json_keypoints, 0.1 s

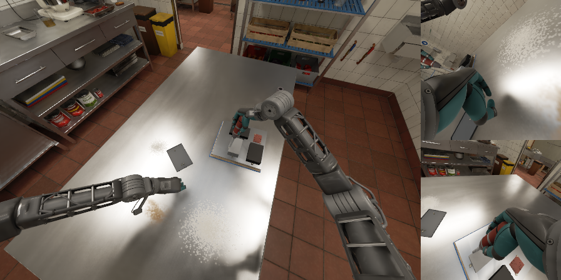R 602 -123 965, -22 22 -95, 95 27 -16, 27, tips 15 24 124, 23 65 125, 6 67 125, -10 44 56. L 386 162 792, 26 0 -97, -10 99 -2, 2, tips 17 -34 107, 18 -59 108, 7 -43 74, -10 -40 66. Base. Head 0 58. Camera 228 0 1479, 52 0 -85, 0 -100 0
{"right": {"points": [629.2, -148.9, 1079.3, 580.1, -129.2, 969.0, 624.6, -116.6, 961.5], "thumb": [15.4, 24.2, 124.0], "index": [23.5, 65.5, 125.0], "middle": [5.9, 66.6, 125.2], "ring": [-10.2, 43.6, 55.9]}, "left": {"points": [354.8, 161.9, 908.2, 384.6, 173.0, 792.0, 386.8, 151.2, 792.5], "thumb": [17.2, -34.4, 106.6], "index": [18.1, -59.4, 108.1], "middle": [6.5, -43.2, 74.2], "ring": [-9.9, -40.3, 65.9]}, "base": [0.0, 0.0, 0.000], "head": [0.001, 1.019]}

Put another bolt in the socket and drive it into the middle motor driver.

{"right": {"points": [641.0, -164.0, 1089.8, 611.3, -154.8, 972.8, 642.2, -147.4, 969.8], "thumb": [18.5, 54.1, 113.1], "index": [21.2, 51.4, 120.9], "middle": [6.3, 52.4, 120.1], "ring": [-10.2, 43.6, 55.8]}, "left": {"points": [366.8, 157.9, 908.8, 392.3, 173.1, 792.0, 398.2, 152.6, 792.6], "thumb": [17.1, -34.5, 106.6], "index": [17.9, -59.5, 108.0], "middle": [6.5, -43.4, 74.4], "ring": [-9.9, -40.3, 66.2]}, "head": [0.001, 1.020]}
